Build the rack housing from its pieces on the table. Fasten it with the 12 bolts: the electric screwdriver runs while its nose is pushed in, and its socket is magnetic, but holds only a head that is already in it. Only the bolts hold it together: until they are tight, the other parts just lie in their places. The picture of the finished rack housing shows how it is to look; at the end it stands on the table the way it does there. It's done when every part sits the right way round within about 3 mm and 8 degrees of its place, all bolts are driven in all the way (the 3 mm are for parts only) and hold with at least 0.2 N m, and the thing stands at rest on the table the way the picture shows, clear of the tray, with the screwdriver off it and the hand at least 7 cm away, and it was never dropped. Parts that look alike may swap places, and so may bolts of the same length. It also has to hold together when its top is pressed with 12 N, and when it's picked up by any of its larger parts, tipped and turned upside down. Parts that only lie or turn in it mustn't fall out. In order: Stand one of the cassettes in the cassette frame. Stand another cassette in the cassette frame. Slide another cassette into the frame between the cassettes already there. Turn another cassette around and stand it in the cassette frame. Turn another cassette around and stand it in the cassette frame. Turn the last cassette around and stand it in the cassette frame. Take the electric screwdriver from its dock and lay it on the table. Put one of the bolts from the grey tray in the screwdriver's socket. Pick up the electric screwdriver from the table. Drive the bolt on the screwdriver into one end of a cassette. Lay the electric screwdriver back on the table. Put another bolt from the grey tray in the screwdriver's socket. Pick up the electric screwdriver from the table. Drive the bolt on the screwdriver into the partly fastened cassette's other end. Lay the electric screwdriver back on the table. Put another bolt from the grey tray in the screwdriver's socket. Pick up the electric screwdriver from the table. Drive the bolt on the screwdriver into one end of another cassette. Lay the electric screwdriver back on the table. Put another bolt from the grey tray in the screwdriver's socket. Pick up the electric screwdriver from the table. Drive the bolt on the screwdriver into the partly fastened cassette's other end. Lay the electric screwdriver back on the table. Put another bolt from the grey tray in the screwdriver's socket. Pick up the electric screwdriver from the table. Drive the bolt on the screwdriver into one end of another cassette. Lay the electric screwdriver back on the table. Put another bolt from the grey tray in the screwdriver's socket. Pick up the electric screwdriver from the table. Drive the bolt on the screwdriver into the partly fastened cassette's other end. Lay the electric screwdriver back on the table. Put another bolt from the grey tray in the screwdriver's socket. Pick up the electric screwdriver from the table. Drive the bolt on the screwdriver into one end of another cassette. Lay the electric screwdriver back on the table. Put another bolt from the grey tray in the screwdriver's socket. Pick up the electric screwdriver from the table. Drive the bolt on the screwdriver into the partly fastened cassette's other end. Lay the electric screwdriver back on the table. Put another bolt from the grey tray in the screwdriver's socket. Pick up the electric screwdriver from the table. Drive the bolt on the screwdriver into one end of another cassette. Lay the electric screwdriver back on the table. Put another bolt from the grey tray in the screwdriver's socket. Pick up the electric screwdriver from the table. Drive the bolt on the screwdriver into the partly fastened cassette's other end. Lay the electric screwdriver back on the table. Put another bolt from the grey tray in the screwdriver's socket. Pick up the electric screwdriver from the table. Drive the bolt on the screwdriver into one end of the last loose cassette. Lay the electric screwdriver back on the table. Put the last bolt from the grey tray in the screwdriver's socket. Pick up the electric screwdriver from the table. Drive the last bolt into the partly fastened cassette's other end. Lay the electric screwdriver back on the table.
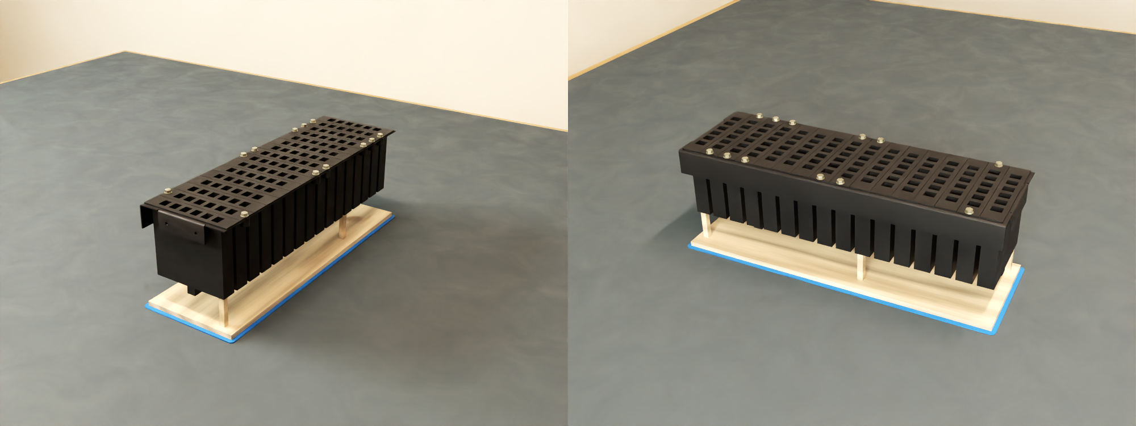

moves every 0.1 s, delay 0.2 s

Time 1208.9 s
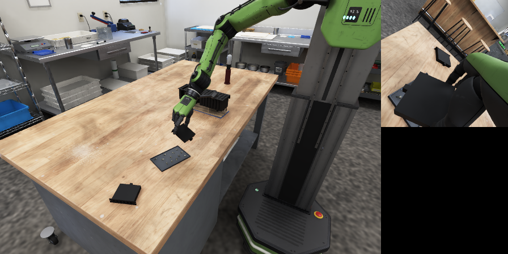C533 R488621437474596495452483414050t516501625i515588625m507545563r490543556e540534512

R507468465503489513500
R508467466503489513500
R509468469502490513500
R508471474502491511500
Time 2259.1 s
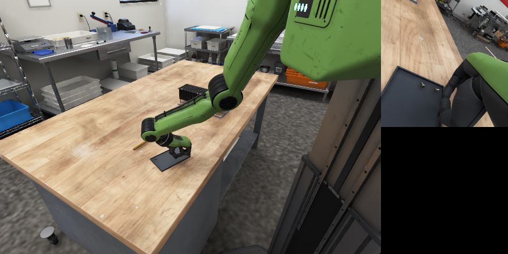C533 R490647422509600505589490545000t518539606i519551608m507545564r490542557e525564398

R502497496
R501498498
R501499499
hold
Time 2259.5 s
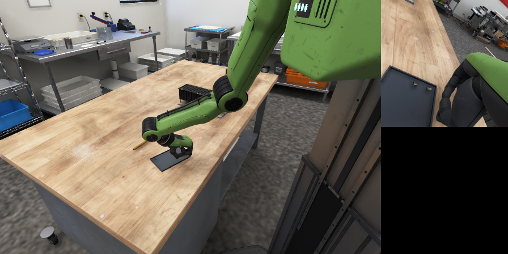C533 R491644419508600505589490545000t518539606i519551608m507545564r490543557e529565398

hold
hold
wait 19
R496498502498497500500
R490495505496493501500
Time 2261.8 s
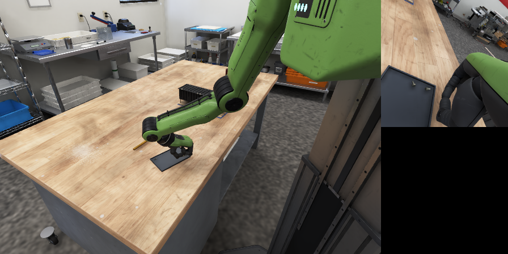C533 R492644419509599505588490545000t518539606i519551608m507545564r490543557e529565398

R484494508495489503500
R482494509494486504500
R481495510494485504500
R481497509494484505500
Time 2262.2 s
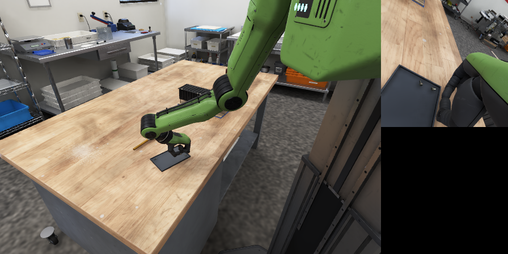C533 R488643421506600501584494554000t518539606i519551608m507545564r490543557e529564400

R481498509495484505500
R482499510495484505500
R482500510496483505500
R483500509496483505500
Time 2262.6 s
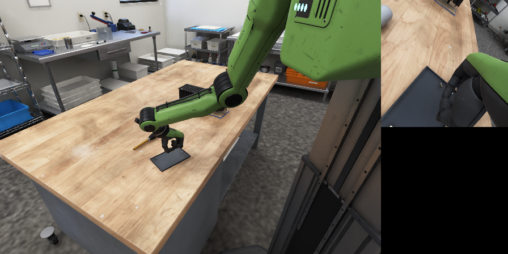C533 R479641425501600493569504572000t518539606i519551608m507545564r490543557e529563403

R482498509497483504500
R481497509498483504500
R481497508498483504500
R482497508499483504500
